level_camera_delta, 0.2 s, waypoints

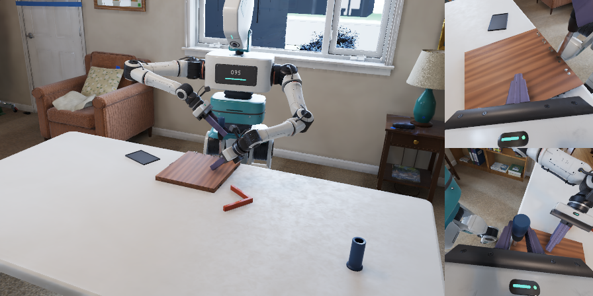R 31 614 1724, 72 67 -17, -22 0 -98, 32. L -14 730 1593, -59 69 43, 59 0 81, 0. Base. Camera 767, 1 37 93, 100 -3 0

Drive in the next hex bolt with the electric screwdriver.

R499505500500500500485 L501503500500500499500 B500500500
